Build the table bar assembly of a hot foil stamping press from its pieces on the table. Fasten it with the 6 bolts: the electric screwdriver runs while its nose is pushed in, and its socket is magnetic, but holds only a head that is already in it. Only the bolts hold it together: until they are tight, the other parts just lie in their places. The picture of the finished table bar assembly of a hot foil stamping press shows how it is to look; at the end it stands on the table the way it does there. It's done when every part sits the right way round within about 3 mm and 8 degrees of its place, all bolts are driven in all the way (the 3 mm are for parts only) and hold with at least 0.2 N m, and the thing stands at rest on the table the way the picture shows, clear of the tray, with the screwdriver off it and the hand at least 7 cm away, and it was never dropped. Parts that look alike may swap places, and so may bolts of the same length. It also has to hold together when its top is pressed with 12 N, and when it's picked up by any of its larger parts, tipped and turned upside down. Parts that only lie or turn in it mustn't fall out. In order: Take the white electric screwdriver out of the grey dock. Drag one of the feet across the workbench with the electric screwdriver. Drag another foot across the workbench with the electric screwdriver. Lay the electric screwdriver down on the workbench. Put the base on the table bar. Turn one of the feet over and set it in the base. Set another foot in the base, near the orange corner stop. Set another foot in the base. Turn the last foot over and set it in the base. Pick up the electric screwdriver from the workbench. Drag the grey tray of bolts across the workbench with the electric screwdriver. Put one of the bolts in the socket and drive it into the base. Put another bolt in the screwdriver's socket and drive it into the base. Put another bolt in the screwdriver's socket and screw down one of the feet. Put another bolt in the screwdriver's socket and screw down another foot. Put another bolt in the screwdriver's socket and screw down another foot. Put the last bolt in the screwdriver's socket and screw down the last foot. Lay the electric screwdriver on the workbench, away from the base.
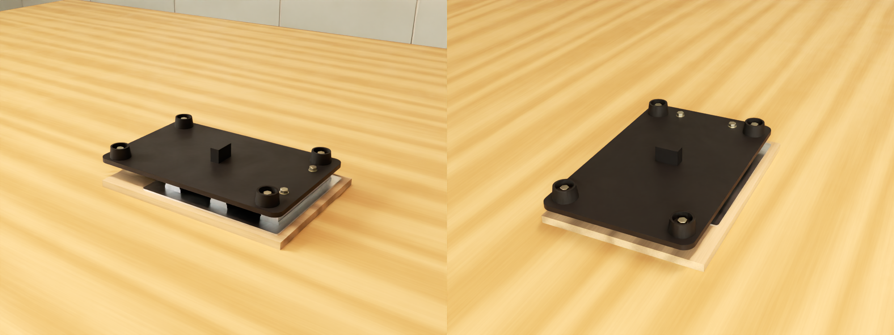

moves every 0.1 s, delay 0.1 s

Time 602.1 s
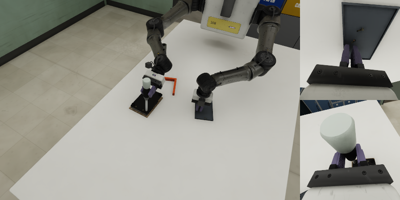C548 R498672419452540422414499552031e512652537 L569707424499600497595500470009e646657457

hold
R501505501
hold
hold
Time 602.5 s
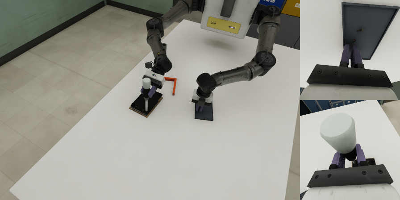C548 R498672419452540422414499552031e512652537 L569707424499600497595500470009e646657457

hold
hold
hold
R501505501
